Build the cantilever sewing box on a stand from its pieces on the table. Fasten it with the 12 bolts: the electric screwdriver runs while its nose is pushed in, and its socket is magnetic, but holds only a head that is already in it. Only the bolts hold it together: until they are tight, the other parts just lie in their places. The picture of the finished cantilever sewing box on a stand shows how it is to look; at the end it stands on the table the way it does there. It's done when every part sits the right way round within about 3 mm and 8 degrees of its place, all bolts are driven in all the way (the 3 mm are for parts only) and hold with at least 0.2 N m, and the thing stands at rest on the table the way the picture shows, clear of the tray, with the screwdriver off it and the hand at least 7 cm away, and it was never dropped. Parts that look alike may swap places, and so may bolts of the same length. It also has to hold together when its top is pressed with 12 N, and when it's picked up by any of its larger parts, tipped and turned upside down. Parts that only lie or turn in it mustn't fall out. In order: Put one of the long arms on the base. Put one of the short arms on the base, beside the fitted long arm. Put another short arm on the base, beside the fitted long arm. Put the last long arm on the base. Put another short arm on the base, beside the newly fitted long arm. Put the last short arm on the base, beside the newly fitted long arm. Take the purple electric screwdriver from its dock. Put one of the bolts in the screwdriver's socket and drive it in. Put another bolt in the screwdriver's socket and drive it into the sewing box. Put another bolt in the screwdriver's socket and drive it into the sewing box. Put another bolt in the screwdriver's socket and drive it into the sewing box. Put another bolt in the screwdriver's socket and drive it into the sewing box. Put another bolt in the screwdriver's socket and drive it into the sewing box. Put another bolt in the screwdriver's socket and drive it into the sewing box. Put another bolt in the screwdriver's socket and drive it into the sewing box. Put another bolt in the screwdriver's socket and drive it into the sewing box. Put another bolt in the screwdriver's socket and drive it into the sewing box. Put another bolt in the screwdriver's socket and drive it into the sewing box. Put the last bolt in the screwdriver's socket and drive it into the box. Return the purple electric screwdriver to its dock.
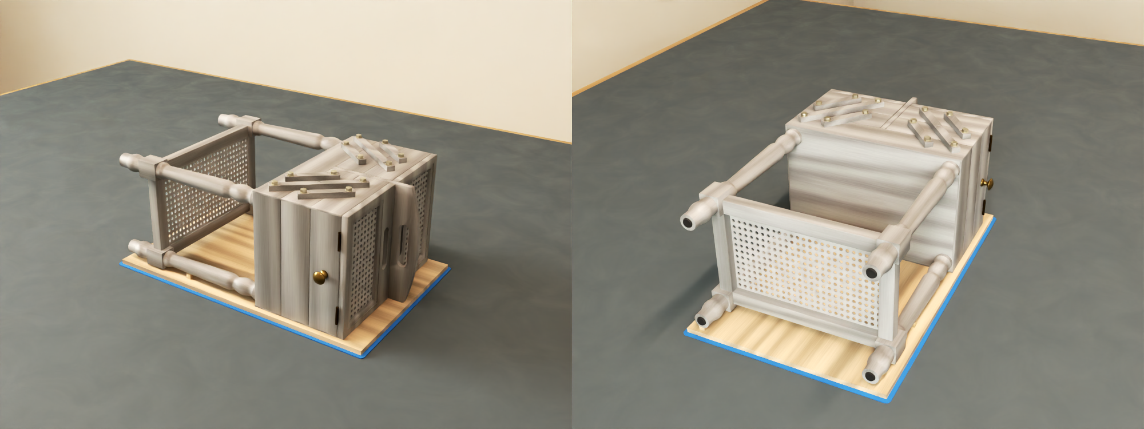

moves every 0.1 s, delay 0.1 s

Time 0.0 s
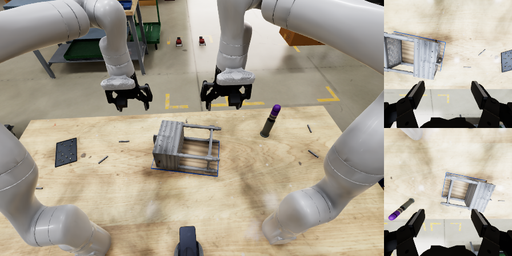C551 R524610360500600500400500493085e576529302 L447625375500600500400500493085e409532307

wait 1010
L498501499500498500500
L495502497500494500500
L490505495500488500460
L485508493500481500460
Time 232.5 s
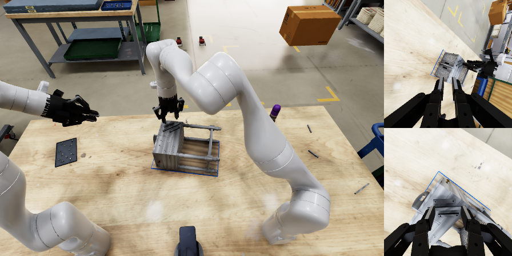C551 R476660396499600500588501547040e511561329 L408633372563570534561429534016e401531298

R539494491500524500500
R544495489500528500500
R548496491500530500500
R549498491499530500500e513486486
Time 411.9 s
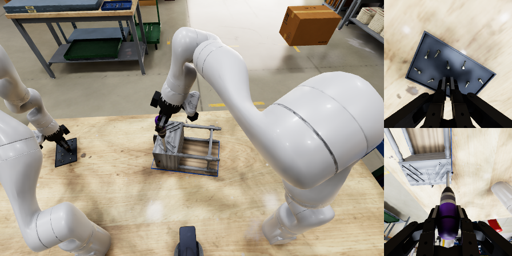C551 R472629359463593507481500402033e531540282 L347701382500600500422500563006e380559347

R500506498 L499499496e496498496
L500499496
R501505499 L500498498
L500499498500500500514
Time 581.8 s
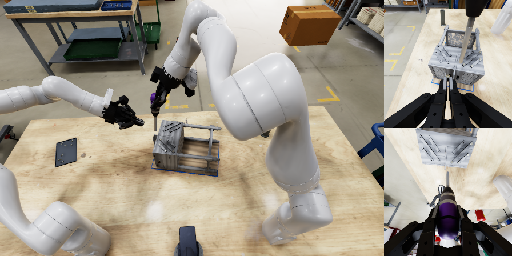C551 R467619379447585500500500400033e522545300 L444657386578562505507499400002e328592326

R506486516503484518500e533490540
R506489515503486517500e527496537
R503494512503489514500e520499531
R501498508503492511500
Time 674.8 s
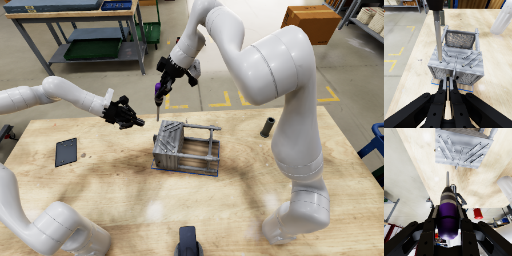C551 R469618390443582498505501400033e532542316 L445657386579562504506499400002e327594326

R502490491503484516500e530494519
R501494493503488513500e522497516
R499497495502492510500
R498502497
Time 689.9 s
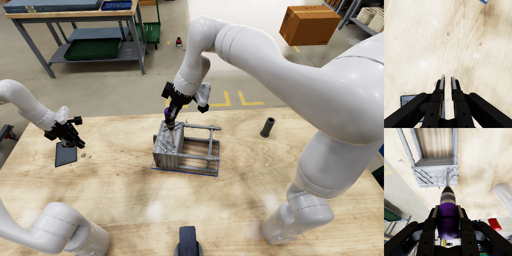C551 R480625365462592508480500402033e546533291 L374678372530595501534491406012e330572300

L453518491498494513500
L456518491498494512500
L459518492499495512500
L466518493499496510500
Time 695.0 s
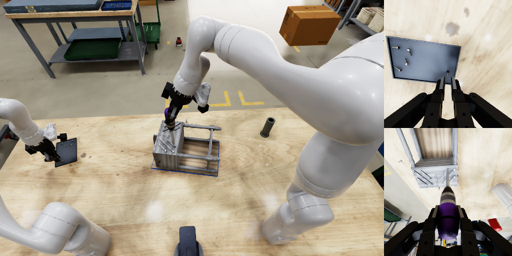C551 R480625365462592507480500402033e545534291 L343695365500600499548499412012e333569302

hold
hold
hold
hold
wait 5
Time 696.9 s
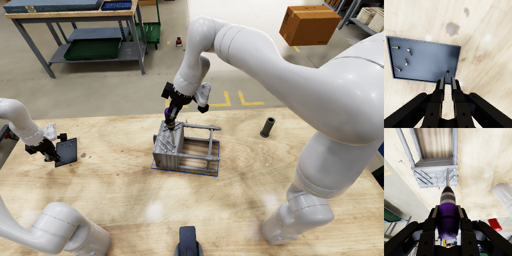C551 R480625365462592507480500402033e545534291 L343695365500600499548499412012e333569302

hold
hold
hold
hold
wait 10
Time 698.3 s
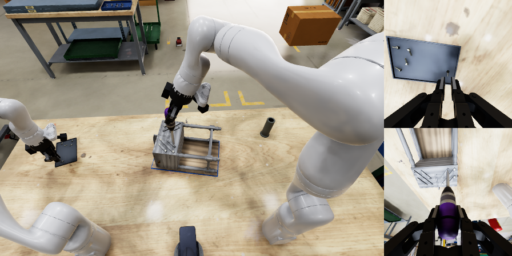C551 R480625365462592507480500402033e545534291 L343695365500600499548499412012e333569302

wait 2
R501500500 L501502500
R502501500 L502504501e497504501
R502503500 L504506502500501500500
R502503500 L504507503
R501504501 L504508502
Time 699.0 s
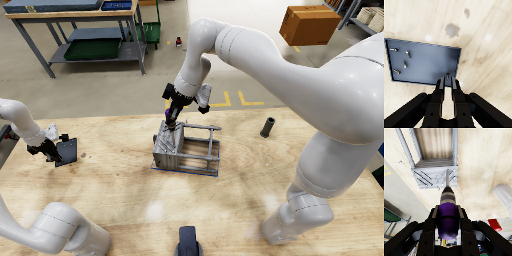C551 R481626365462592507481500402033e546533291 L344696366500600499548500412012e332570302

R500503501 L503507501
L502505501
R500500500 L500504501
L500503500
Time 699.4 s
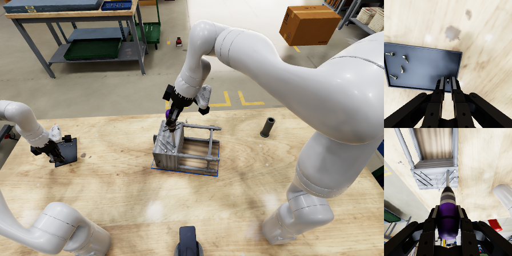C551 R481627365462592507480500402033e545534291 L345699366500600499548499412012e332572305

L500503501
L500502501500497500500
L499501501500492500500
L499499502500486500500
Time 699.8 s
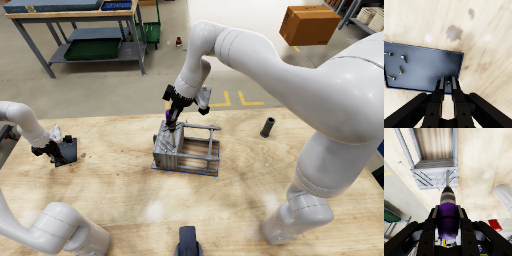C551 R481627365462592507480500402033e545534291 L345700367500600499551499414012e331572306

L499499503500481500500
L498500503500481500500
L497500502500484500500
L498502501500490500500
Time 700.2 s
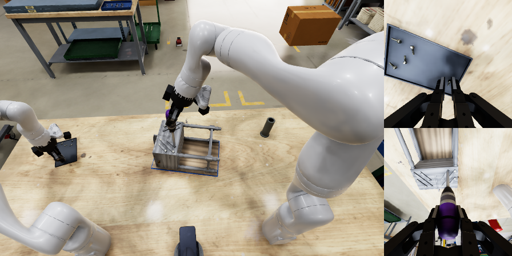C551 R481627365462592507480500402033e545534291 L344700367500600499571499429012e334570308

L500503501
hold
L500502499
L500502500
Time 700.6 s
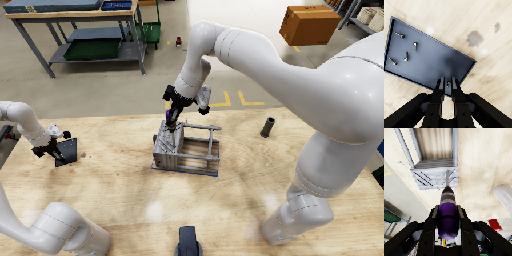C551 R481627365462592507480500402033e545534291 L344701368500600499575499434012e334570309

hold
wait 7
L500502500500500500494
R500500500 Le497503498
R500501500
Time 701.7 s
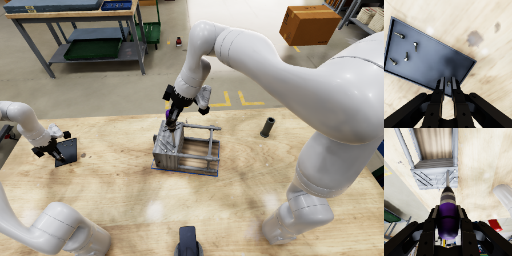C551 R481627365462592507480500402033e545534291 L344701368500600499575499433012e334570309

R500502500
R500503500
R500504499
R500507499
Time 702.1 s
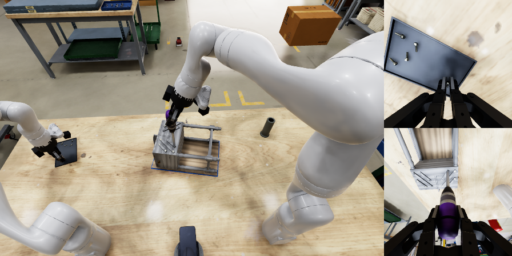C551 R481628365462592507480500402033e545534291 L344701368500600499575500433006e334571308

R500507499 L500501499
L500501500
R500505499
L501500502
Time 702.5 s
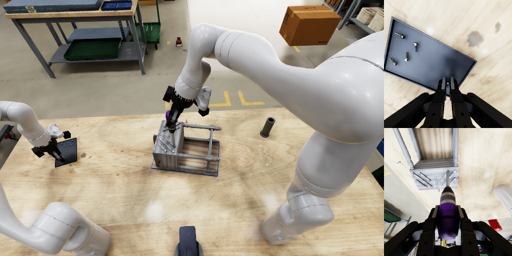C551 R481629365462592507480500402033e545534292 L344701368500600499575499433006e334571308

R499505498 L500500503
R501505498 L500500505
R501505499 L499499504
R501505500 L500499503500500500506
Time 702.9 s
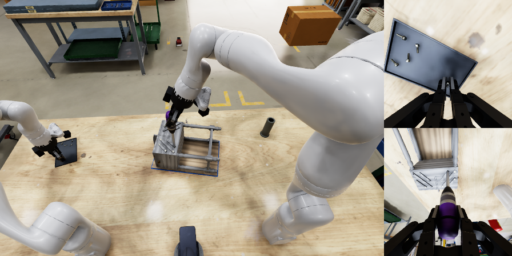C551 R481629365462592507480500402033e545534291 L343701369500600499575499433006e334571309

hold
R500505500
R500505500
hold
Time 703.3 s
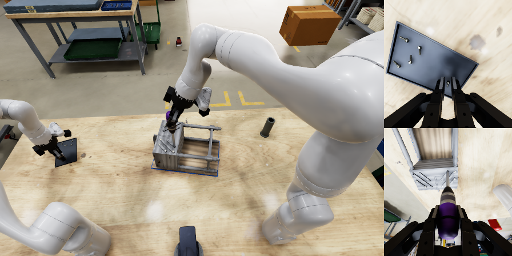C551 R481629365462592507480499402033e545534292 L344701370500600499575499433012e334571310

hold
R500505500
hold
R500506500
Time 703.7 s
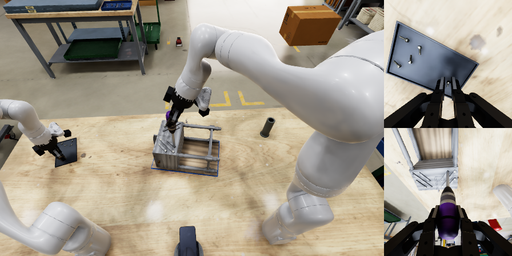C551 R481629365462592507480499402033e545534292 L343701370500600499575499433012e334571310

L499500499
L499500498
L498500497
L497500497
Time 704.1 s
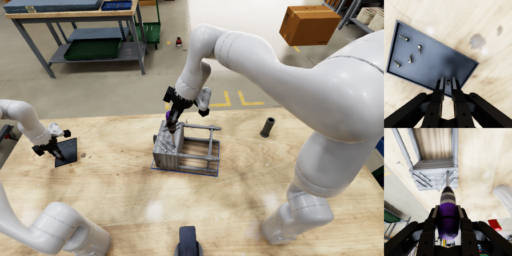C551 R481629365462592507480499402033e544534292 L343701369500600499575499434012e334571309

L496500496
R499505499 L496500496
L497500497
L497500498
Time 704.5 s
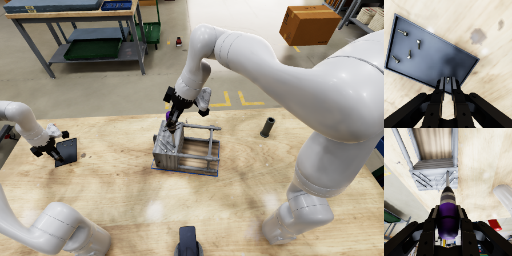C551 R481629365462592507480499402033e544534292 L342701368500600499575499434012e333571308

R500505500 L498501499
hold
hold
L500501500500500500488
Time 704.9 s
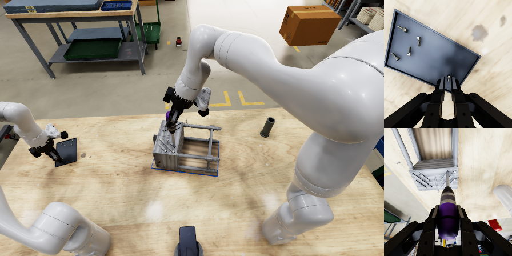C551 R481629365462592507480499402033e544534292 L341701367500600499575499434012e333571307

hold
hold
L501501499
hold
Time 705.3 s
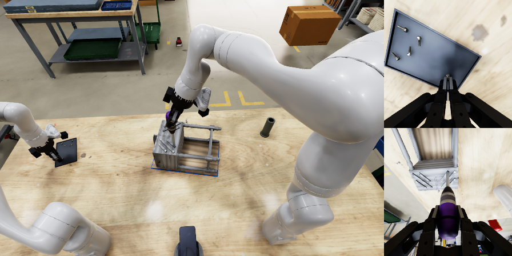C551 R481629365462592507480499402033e544534292 L341701367500600500575500433002e333571307

hold
hold
R500505500
hold
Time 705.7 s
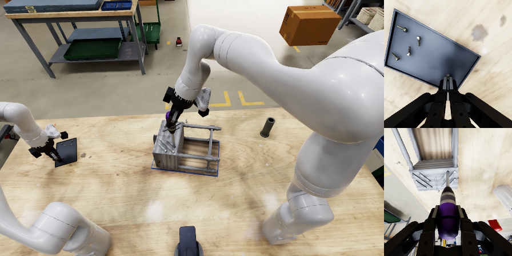C551 R481630365462592507480499402033e544534292 L341701367500600500575499434002e333571307

R500505499
hold
hold
hold
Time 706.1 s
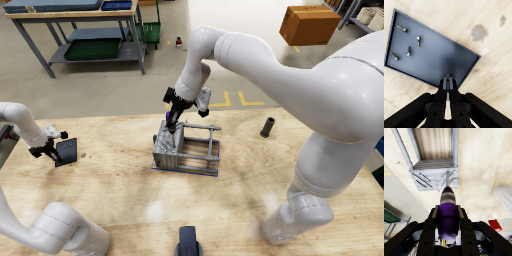C551 R481630365462592507480499402033e544534292 L341701367500600499575499434002e333571307

hold
hold
hold
hold
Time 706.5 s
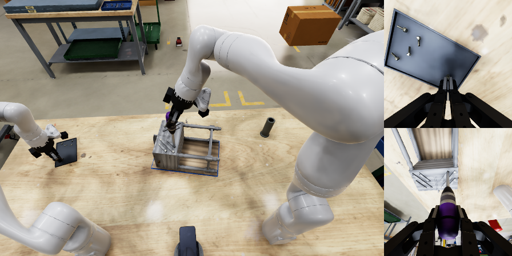C551 R481630365462592507480499402033e544534292 L341701367500600499575499434002e333571307

hold
hold
hold
hold
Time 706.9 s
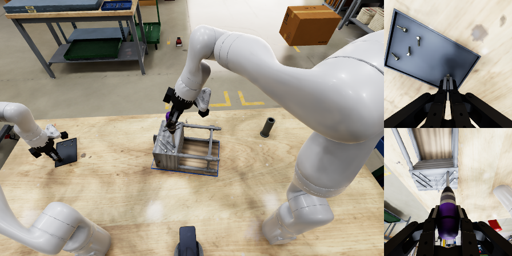C551 R481630365462592507481499402033e544534292 L341701367500600499575499434002e333571307

hold
R500505500
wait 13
R500503499 L500500500
R500502499 L500497500
R499498499 L502492501
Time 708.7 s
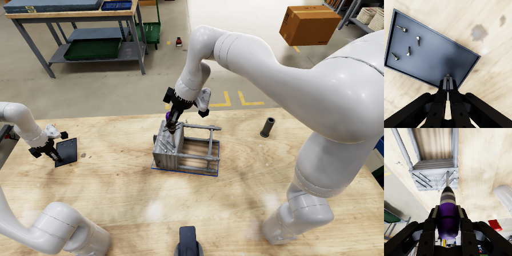C551 R481630365462592507480499402033e544534292 L341701367500600499575499433002e333571307

R499494500 L505487502500501499500
R499490499 L512484503500503497500
R500484500 L519481504501505495500
R501484500 L529480507501507492500
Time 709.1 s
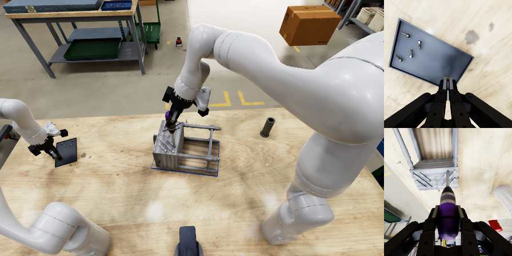C551 R480628364462592508480500402033e545534291 L344696368502600500573498432002e334569305

R500488500 L538482508501508490500e495505496
R500492500 L544484509501509489500
L546484508502509488500
R500499500 L546483508503510488500
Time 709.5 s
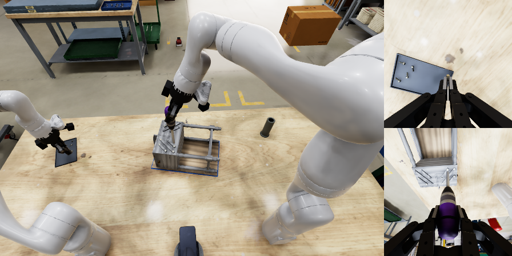C551 R481623364462592507480500402033e547533291 L359688371515599501564491424002e333569304

L545482509503510488500
L545482510503509488500e490515504
L544483510504509487500
L544484509504509488500
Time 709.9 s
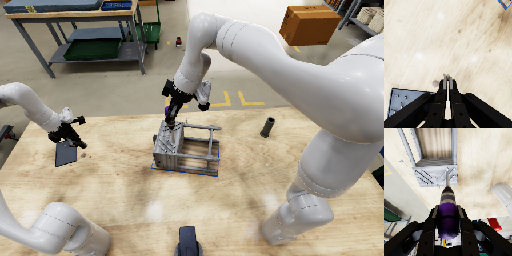C551 R481623364462592507480500402033e547533291 L378681375531595502551485415002e331572304

L546483508505509488500
L547483508505509488500
L545484507505509488500
L545485507506509488500
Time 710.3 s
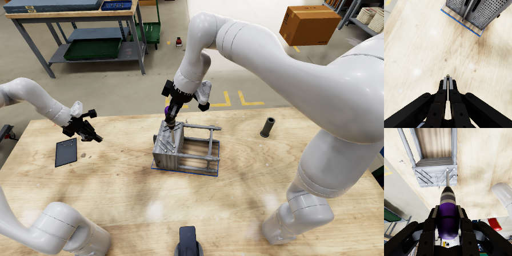C551 R481623364462592507480500402033e547533291 L397674378547588503537484408002e328578308

L545484508506508488500
L546484508507508488500e493522516
L546484507507507489500
L545485506507507489500
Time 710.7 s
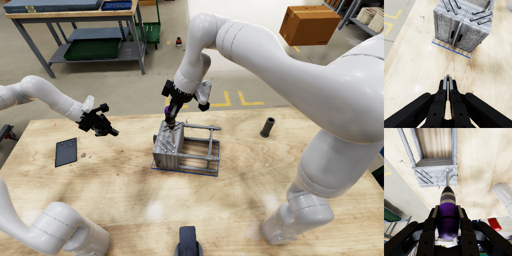C551 R481623364462592507480500402033e547533291 L417667382562579503522487403002e326585314

L545485506507507489500
L541485506507506489500
L535486506507505491500
L526489505505503493500
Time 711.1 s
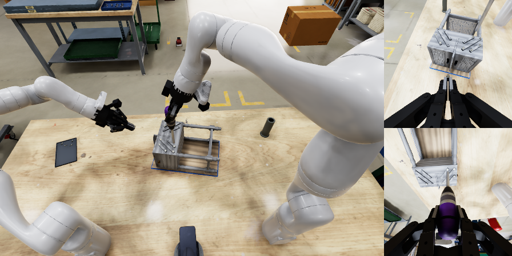C551 R481623364462592507480500402033e547533291 L436660384573568504510494401002e325593322

L518493503503502495500
L509497501502501497500
L503499500
hold
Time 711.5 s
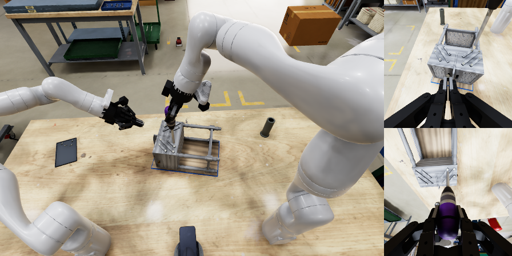C551 R481623364462592507480500402033e547533291 L444657386578562505506499400002e326597327

hold
L500500500
hold
hold
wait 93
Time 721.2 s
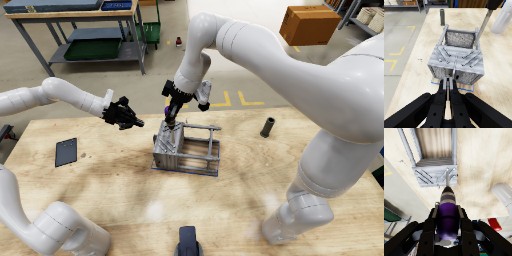C551 R481623364462592507480500402033e547533291 L444657386578562505507499400002e326597326

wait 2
R500498501500498501500
R498497504500496503500
R496495509500493505500
R495492514501488508500e500501519
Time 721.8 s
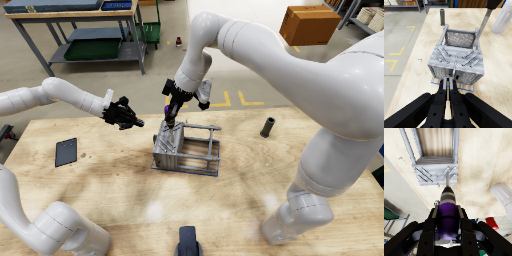C551 R480622366459591506484499401033e547533292 L444657386578562505507499400002e326597326

R494491517501486510500e503500526
R493490519502486511500e504501529
R492491518502485512500e501503529
R492492518502485512500e500504531
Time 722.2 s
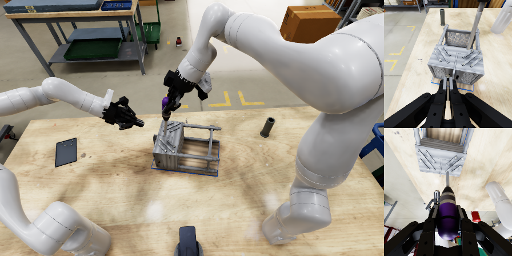C551 R477619373447585498505501400033e547534302 L444657386578562505507500400002e326597326

R492492519502485513500e500506533
R490492519503485514500e501507536
R489492520504485515500e502509538
R489495518504487513500
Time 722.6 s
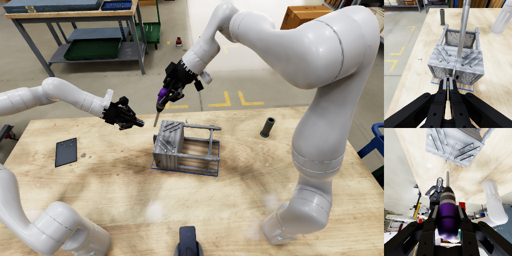C551 R473616381434574488527508404033e547536316 L444657386578562505507500400002e326597326

R491499514503490511500
R492503508502494508500
R494504504501497504500
R496503500
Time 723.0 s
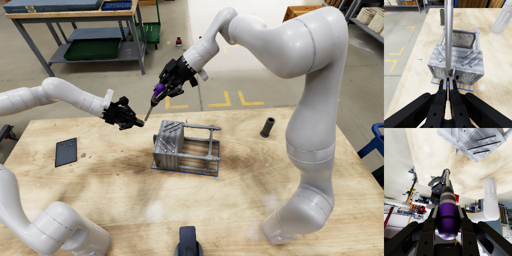C551 R469616386426565481537516409033e546540328 L444657386578562505507499400002e326597326

hold
L500499500
hold
hold
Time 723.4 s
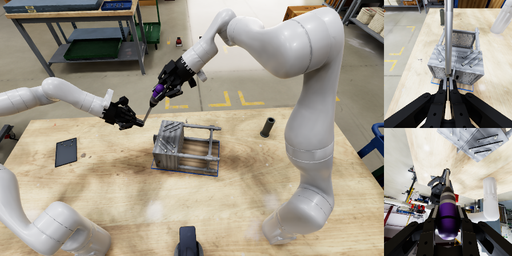C551 R469617386426565481538516409033e545541329 L444657385578562505507499400002e326597326

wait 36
R500500500
R501503500
R500505500
R499505500
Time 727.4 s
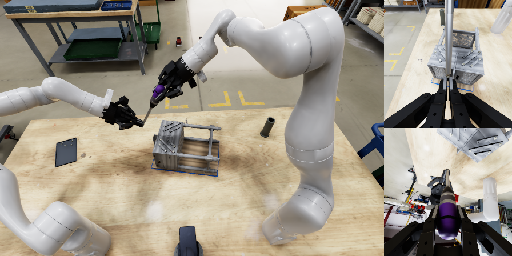C551 R469618386426565481538516409033e545541328 L444657386578562505507499400002e326597326

R498502501
R498502501
R498502500
R499501500
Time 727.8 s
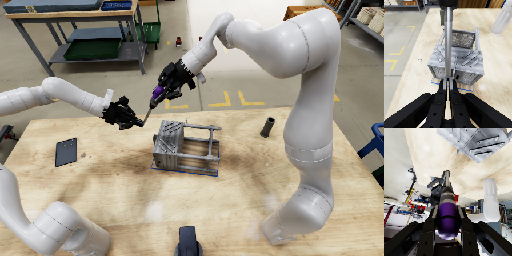C551 R468619386426565481538516409033e544541329 L444657386578562505507499400002e326597326

hold
hold
L500500500
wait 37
L500500500500500500514
L500500500500500500506
hold
hold
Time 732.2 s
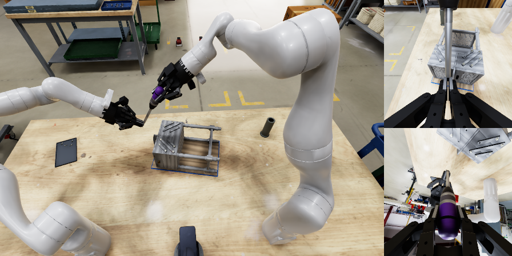C551 R468619386426565481538516409033e544542329 L444657386578562505507499400006e326597326

hold
hold
hold
L498498499
L494496499
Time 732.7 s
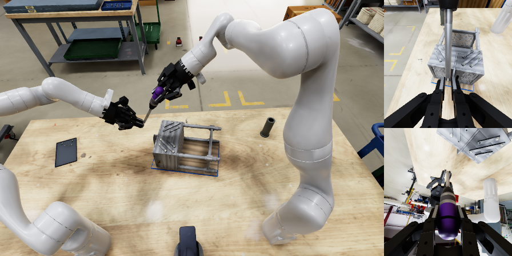C551 R468619386426565481538516409033e544542329 L444657386578562505507499400012e326597326

L489494500e495503493
R500498500 L484493500499500501500
R501497500 L477495499498499503500
R502495499500501499500 L470499499497498505500
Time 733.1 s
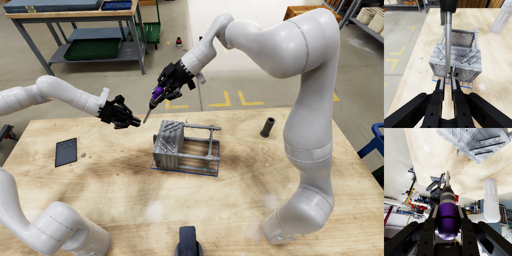C551 R468619386426565481538516409033e544542329 L440655385578562505507499400012e324597323

R504495497499505496500 L463507500495496508500
R505496494497508492500 L461513500494496510500
R505498490496512489500e499491473 L462515500494495511500
R505500488496514487500e494492467 L464516500495495510500
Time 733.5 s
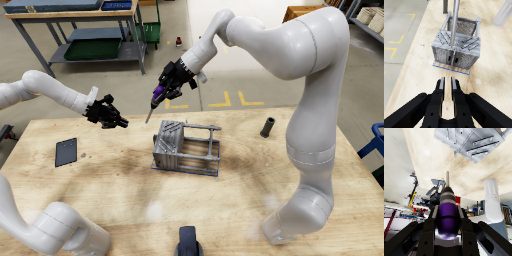C551 R469618385429569484533512406033e545539325 L425657385571570504512494401012e324591317

R505501486497515486500e492493465 L466514502496495510500
R505502488497516486500e490496467 L469514502496496509500
R504502487497516487500e488498468 L471512502496496509500
R504505487498516488500e485501469 L468514501496495509500
